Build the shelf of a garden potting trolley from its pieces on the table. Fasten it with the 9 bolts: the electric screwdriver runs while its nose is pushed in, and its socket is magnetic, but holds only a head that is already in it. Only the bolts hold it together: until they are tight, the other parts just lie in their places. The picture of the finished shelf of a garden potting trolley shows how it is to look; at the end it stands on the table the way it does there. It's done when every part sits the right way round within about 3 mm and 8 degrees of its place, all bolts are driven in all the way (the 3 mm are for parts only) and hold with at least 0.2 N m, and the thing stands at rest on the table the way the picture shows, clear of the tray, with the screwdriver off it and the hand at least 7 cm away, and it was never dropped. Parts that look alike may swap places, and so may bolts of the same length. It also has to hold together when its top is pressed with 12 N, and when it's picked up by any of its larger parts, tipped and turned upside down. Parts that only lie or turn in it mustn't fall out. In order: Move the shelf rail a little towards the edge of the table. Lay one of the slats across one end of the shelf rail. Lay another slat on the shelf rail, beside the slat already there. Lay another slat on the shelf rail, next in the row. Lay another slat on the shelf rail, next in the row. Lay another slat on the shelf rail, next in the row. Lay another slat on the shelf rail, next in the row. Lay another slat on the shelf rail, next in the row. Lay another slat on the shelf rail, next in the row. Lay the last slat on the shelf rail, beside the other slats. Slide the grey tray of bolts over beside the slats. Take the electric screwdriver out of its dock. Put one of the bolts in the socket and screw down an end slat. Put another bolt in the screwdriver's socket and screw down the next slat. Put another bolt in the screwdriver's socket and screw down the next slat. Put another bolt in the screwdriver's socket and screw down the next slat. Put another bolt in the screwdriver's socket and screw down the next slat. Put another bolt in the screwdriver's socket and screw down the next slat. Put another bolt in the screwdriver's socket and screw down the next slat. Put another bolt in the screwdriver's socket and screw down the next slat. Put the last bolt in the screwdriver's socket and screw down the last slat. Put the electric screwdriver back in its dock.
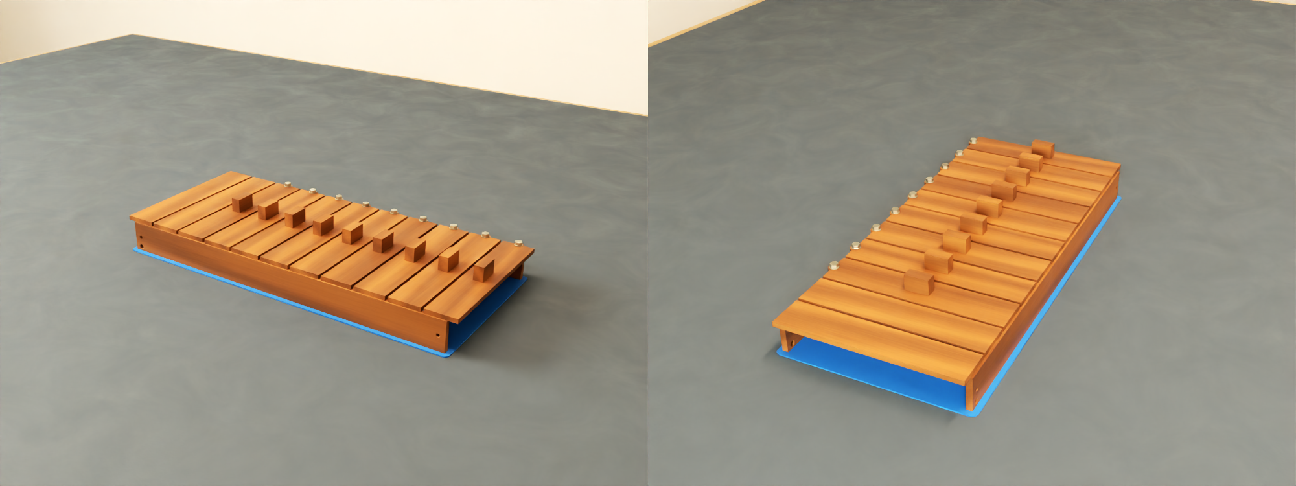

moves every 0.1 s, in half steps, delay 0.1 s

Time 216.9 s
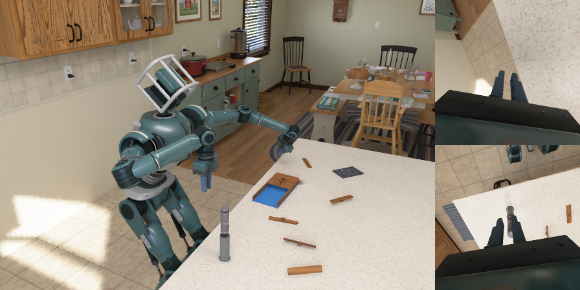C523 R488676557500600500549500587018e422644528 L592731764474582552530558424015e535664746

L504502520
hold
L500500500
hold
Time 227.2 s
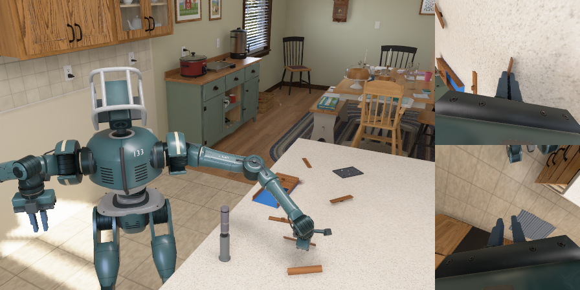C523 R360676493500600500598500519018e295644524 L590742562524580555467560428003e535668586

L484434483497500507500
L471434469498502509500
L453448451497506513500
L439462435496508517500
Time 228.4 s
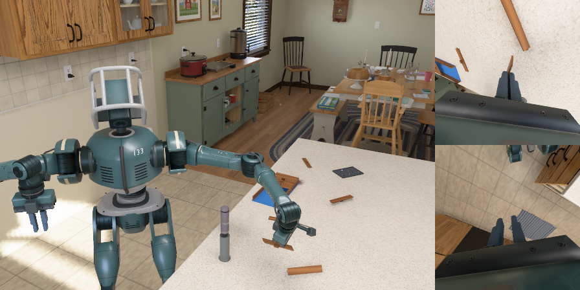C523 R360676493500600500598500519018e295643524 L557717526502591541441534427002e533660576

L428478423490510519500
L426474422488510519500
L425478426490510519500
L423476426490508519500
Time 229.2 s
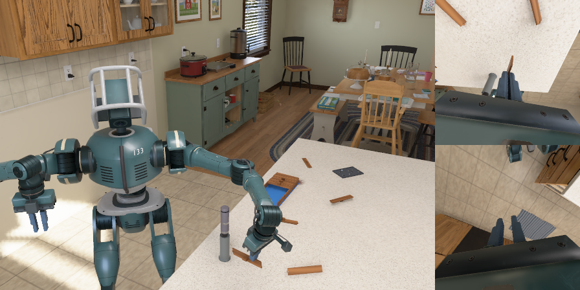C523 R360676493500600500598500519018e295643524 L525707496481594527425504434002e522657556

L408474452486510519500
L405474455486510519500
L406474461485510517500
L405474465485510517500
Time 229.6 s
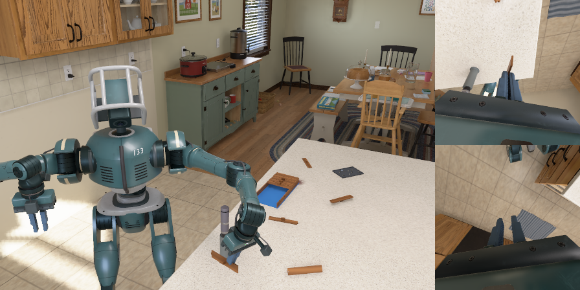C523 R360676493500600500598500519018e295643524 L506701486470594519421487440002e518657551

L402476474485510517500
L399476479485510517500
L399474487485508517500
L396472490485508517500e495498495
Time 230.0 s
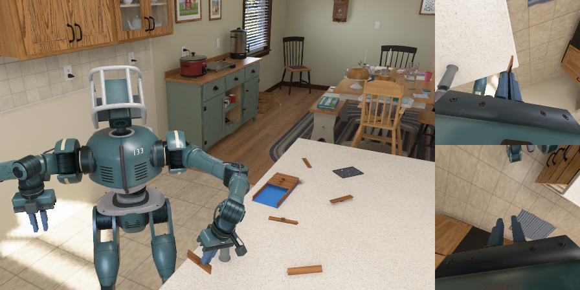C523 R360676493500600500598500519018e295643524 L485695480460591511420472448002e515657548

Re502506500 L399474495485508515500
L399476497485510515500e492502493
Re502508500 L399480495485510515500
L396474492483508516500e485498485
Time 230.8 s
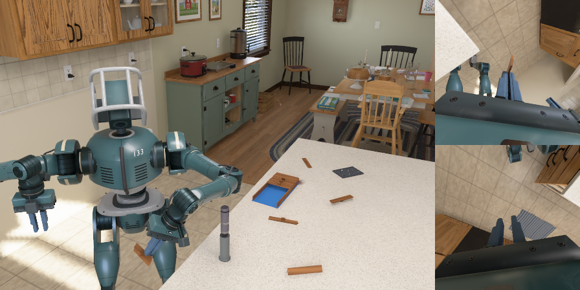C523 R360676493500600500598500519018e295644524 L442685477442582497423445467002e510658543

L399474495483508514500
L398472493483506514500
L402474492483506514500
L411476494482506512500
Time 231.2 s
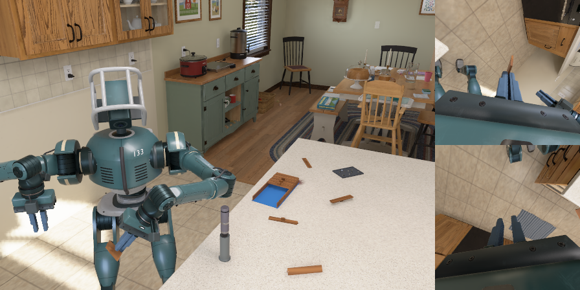C523 R360676493500600500598500519018e295644524 L421679475434575491428434479002e503659538

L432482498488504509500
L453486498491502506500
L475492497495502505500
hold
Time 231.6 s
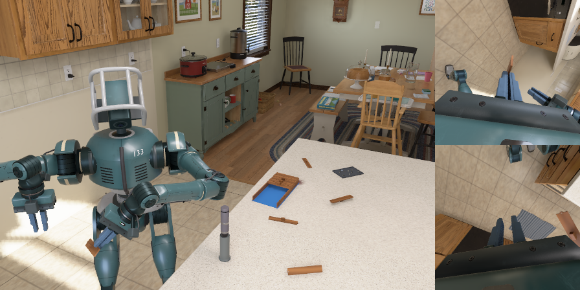C523 R360676493500600500598500519018e295644524 L408676474430570486431429487002e497659534

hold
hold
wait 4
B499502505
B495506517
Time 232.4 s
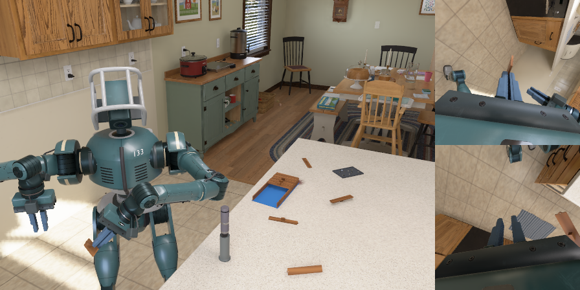C523 R360676493500600500598500519018e295644524 L408676474429569487432428487002e496659534

B490512534
B485517550
B481521561
B479523568
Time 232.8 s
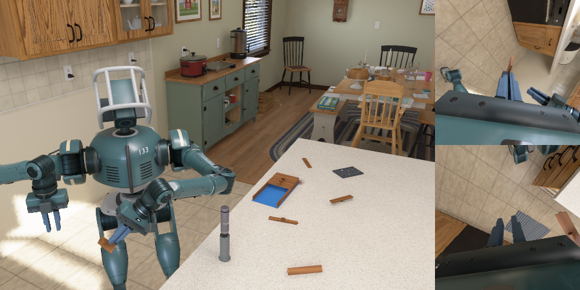C523 R373676494500600501596499527018e306644520 L422676480431570481433428481002e505659546

B478523571
B480522568
B482520560
B486516549
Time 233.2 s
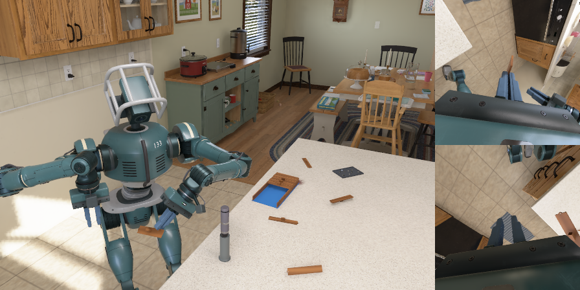C523 R403676502500600500589500546018e332644513 L454675497436569467438428469002e522659579

B490511533
B495505516
B498504510
B498508519
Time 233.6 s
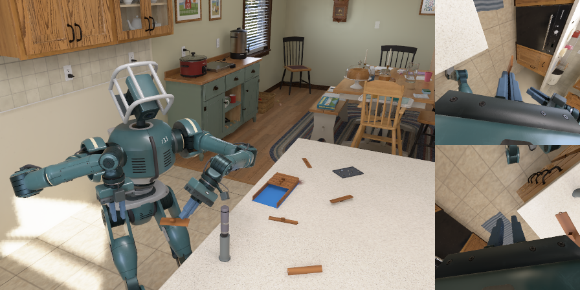C523 R418676508500600500583500555018e346644512 L469675509440569460442428462002e528659598

B496516537
L505498505500500500500 B493522552
B490527564
B489529569
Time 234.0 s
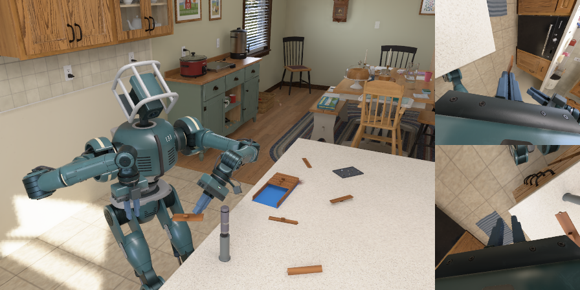C523 R432676513500600501578499563018e360644511 L483676519444570455445428457002e533659613

B489530570
B490528566
B491524558
B493519545
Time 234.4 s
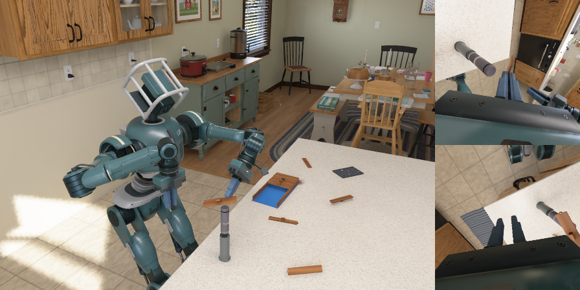C523 R462676530500600501564500577018e392644513 L510675546454570445455428447002e541659648

B496512530
B499506514
L499502496 B500504511
B501510522
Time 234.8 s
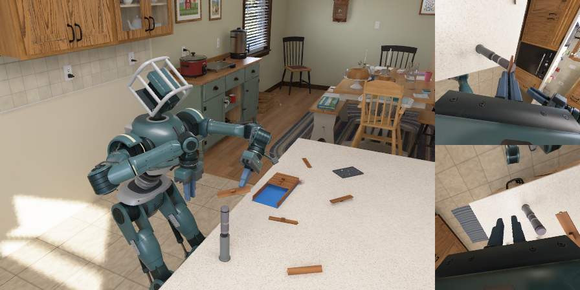C523 R474676540500600500556500583018e406644516 L521675561459570441461428443002e542659665

B501518541
B502525556
B502530566
B501532570
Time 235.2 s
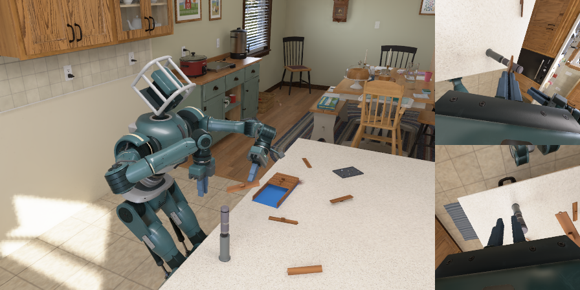C523 R489676550500600501547499588018e423644520 L533676576466570437466429439002e543659682

B501531570
B501529566
B501525557
B501519543
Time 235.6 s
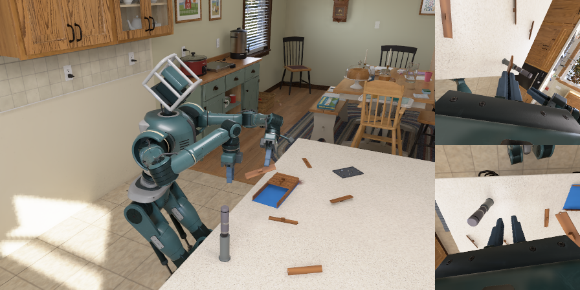C523 R514676576500600500529500596018e456644533 L553675610479570431479428433002e541659715

B501512527
B501505512
B502504512
B505509525
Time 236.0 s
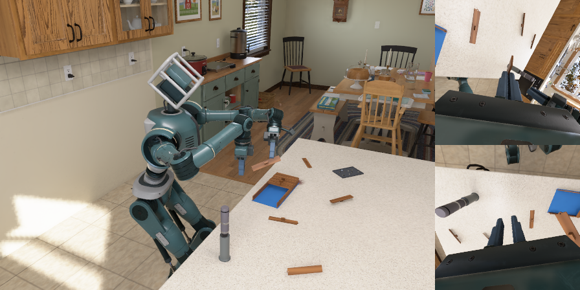C523 R524676589500600500520500598018e470644541 L559676627485570430486428432002e538659730

B509517543
B511524557
B513528566
B513529570
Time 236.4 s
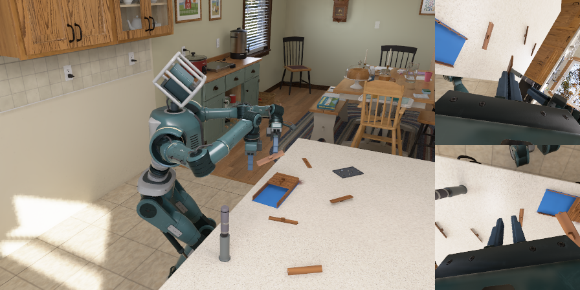C523 R536676604500600501509499600018e488644551 L567676645493570429493429430002e535659746

B513529570
B512526565
B510522555
B508516541
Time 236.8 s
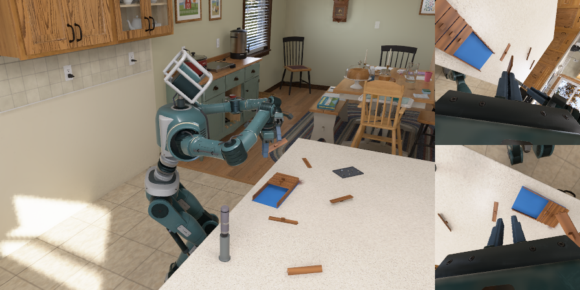C523 R554676636499600500489500599018e518644574 L577676683507570429507428431002e525659775

B504509524
hold
hold
hold
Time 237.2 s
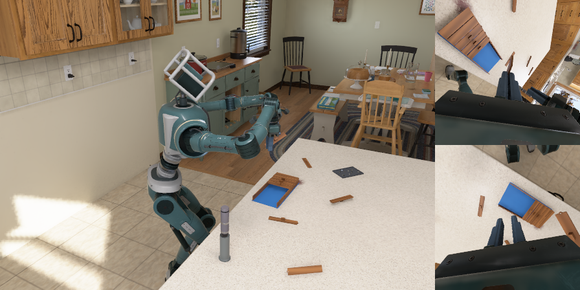C523 R560676650499600500481500598018e528644585 L578676698513570429513428432002e519659786

hold
hold
hold
hold
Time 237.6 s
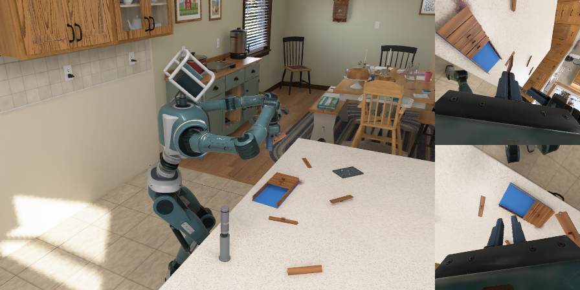C523 R559676649500600500481500598018e528644585 L578676697513570430513428431002e519659786

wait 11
R501502504502500500500 L500504500
R504510511508500500500 L500514500
R511522524517500503504 L498530500
R519538541530500506500 L500552500
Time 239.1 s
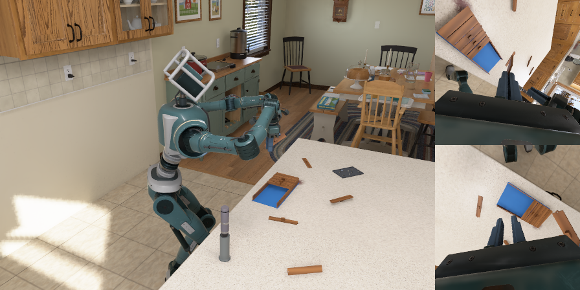C523 R560678651499600504481496598018e528644585 L578677697513570430513428431002e519660786

R527550558541500508500 L500572500
R531558567547500510500 L500588500
R533562571551500510500 L500594500
R535562570553502509500 L500596500
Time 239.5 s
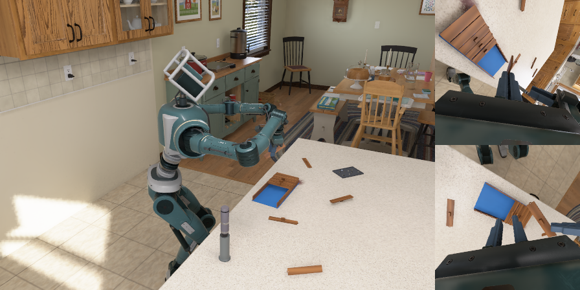C523 R565688664493594533482467593022e529652584 L578693697513570430513428431002e518667787

R533558567551502508500 L502590500
R527556562544500507500 L500588500
R520552557538500506500 L500578498
R515546552528500504500e512532516 L500554500
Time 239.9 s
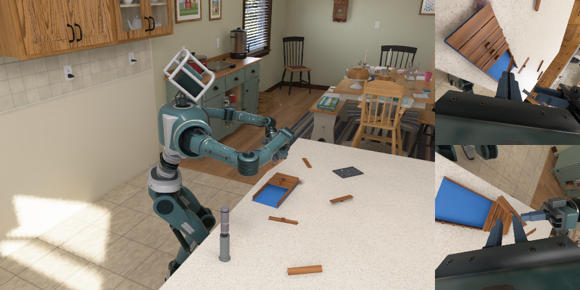C523 R571700677487578562486437576022e530663585 L578712697513570430513428431002e516677787

R508542545517500503500 L500532500
R501538541 L500514502
R495532532
R495524524
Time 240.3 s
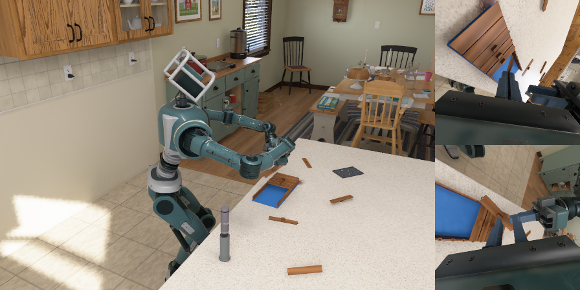C523 R572709687485571569487429569022e532669589 L578718697513570430513428431002e515681786

R495516513
R497508507
hold
hold
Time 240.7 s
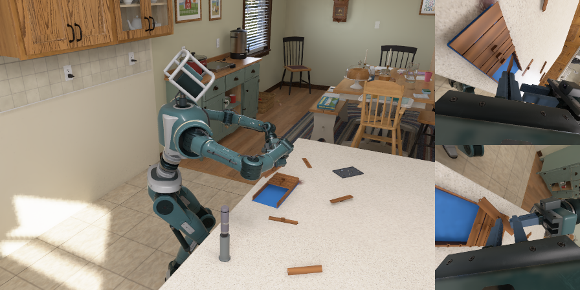C523 R572711689486571569487429569022e533670591 L578718697513570430513428431002e515681786

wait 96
R500502500502498498500 L500500500500502502500
R502504498501496496500 L500500500499504504500
R503504495501494494500 L500498500499506506500
R503506495501492494500 L500500502500508508500
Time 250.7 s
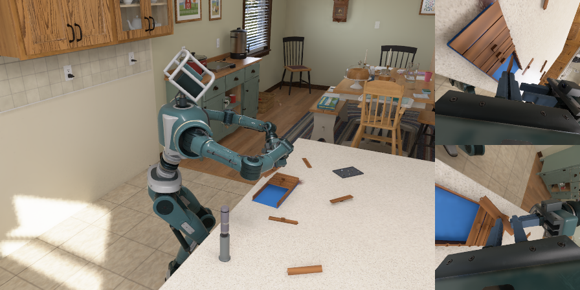C523 R572712689486570570484429569022e533670591 L578718697511570429513428431002e515681785

R503506495502492491500 L500500500500510508500
R503506495502492491500 L502500500498510509500
R503506495502492491500 L502500500498508509500
R503506495500490492500 L502500500498508509500
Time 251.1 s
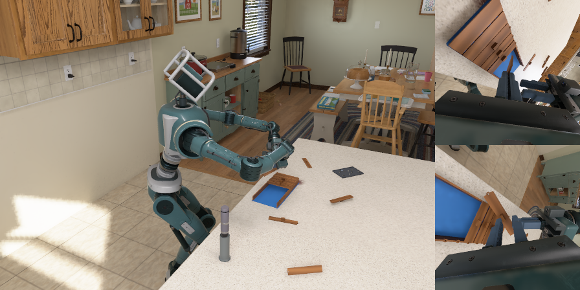C523 R572713688486570570476429567022e533671590 L578718697502569428513428431002e517681782

R505506493500490492500 L502500502500508508500
R503504495502492491500 L500498502500508508500
R503506495502492491500 L500498502497508507500
R501504496501494494500 L500500500497508505500
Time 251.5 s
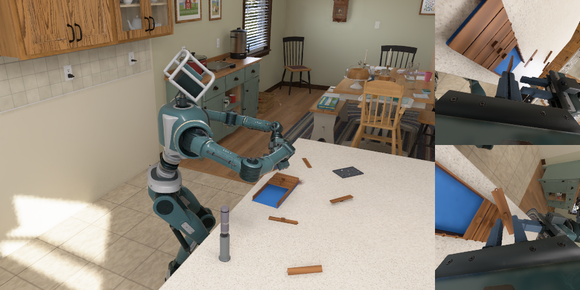C523 R573714687486570570467430564022e533672590 L578718698493569428513429431002e519681778

R502502498501496496500 L502502500499504504500
hold
hold
R500500500 L500500500500502500500
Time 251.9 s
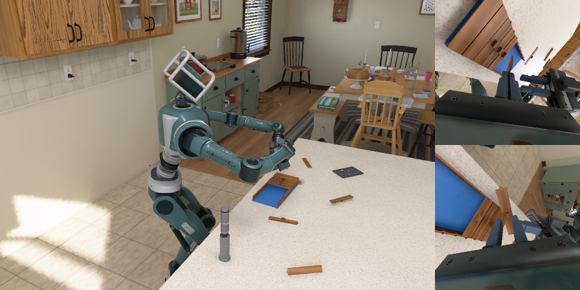C523 R573715686486570570464431562022e532673590 L579718698490568427513428432002e520681776

hold
hold
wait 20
R500502502
R499508506498500500500
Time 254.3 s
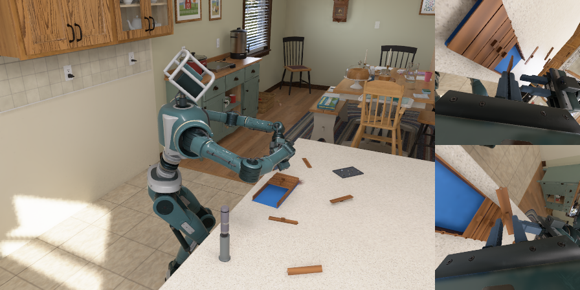C523 R573715686486570570464431562022e532673590 L579718698489568427512428432002e520681775

R497514513
R496520521498500498500
R495524524498500498500
R494524522
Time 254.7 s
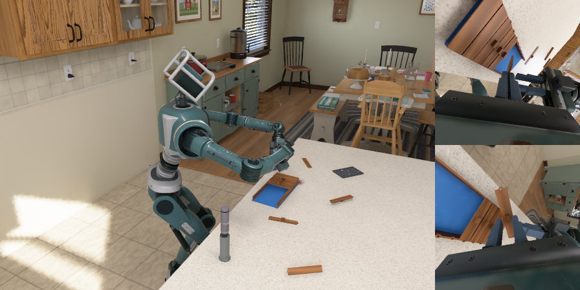C523 R573718689486571569463432563022e533674592 L579718698489568427512428432002e520681775

R497518515
R500510508
R499506506
hold
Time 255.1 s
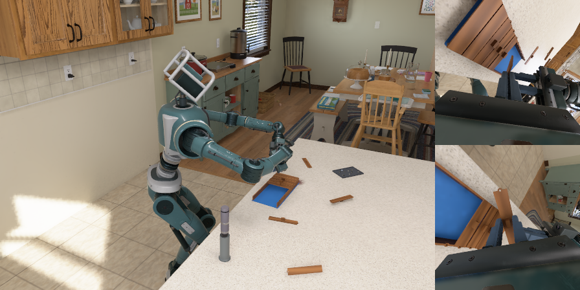C523 R572721692486572568464432564022e535675594 L579718698489568427512428432002e520681775

hold
R502500500500500500479
hold
R500500500
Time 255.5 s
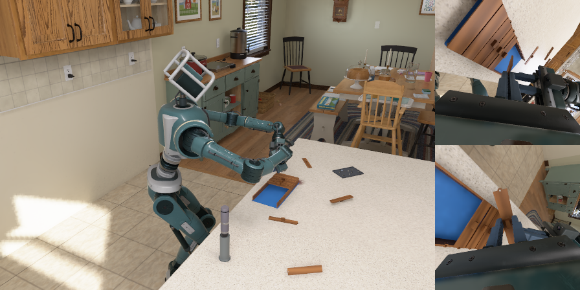C523 R572721693486572568464432564016e535676594 L579718698489568427512428432002e520681775

hold
hold
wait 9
L500500500500500500515
hold
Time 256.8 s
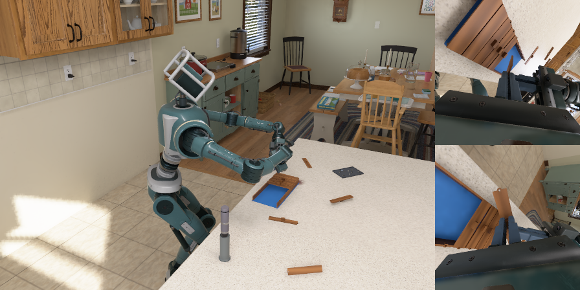C523 R572721693486572568464432564007e535676594 L579718698489568427512428432002e520681775

hold
hold
hold
L501496504
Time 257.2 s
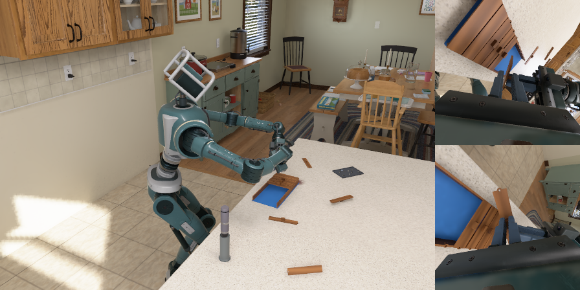C523 R572722693486572568464432564007e535676594 L579718698489568427512428432017e520681775

L500488510
L503476524
L504464536
L508456545
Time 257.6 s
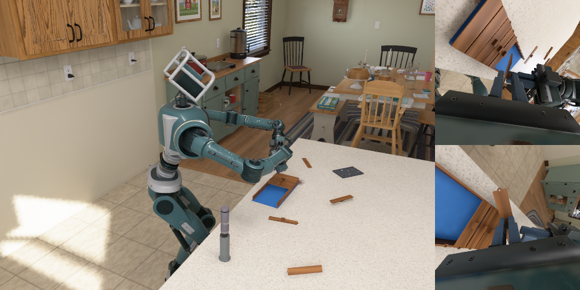C523 R572721693486572568464432564007e535676594 L579714701489568427512428432017e520679777

L508454547
L506462540
L504474528
L503486516
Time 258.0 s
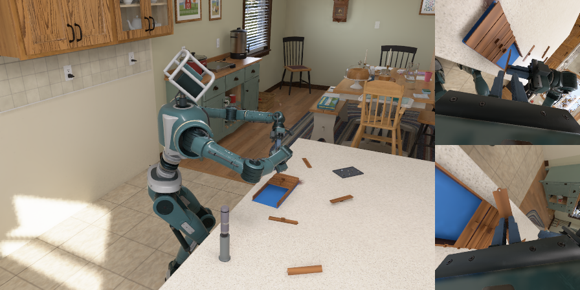C523 R572721693486572568464432564007e535676594 L580706710489568427512428432017e519675782

hold
hold
hold
hold
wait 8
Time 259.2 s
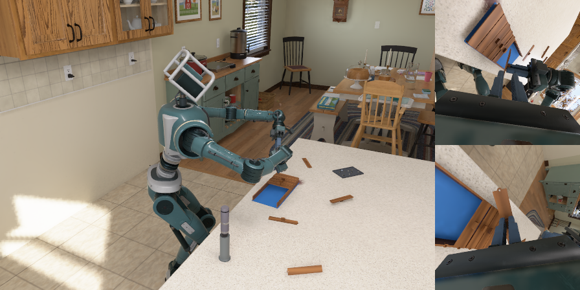C523 R572721693486572568464432564007e535676594 L581705711489568427512428432017e519674782

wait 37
R502500498497506505500
R503500497494514511500
R503502495490526522500
R505506493484538532500
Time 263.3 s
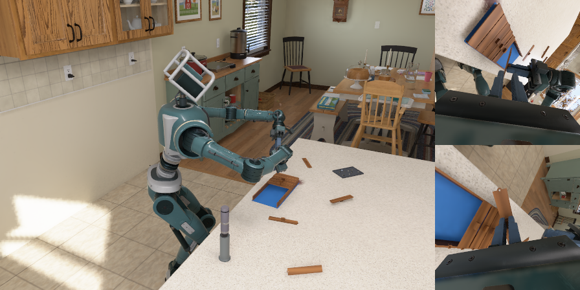C523 R573721692487573567472432568007e535675594 L581705711489568427512428432017e519674782

R506506491482546539500e507476505
R506504491480552541500
R506506489480554541500
R506508489480556539500
